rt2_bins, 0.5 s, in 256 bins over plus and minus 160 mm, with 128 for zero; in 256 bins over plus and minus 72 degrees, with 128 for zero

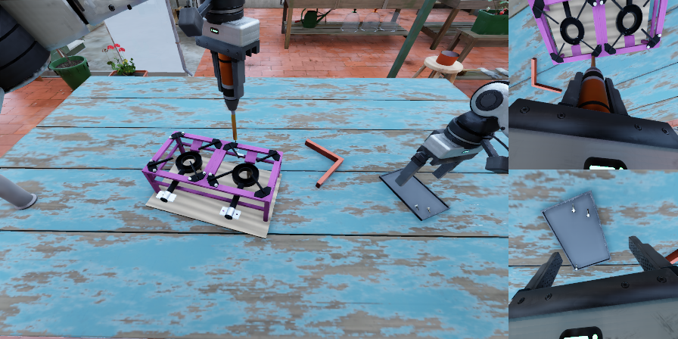R 431 -413 72, -4 7 -100, -25 96 8, 110. L 517 48 258, 0 0 -100, 62 78 0, 34. Base. Head 0 50. Camera 117 0 474, 64 0 -77, 0 -100 0

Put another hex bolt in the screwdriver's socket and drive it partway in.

0 129 116 119 121 125 136 0 128 128 128 128 128 128 199 128 128 128 128 128
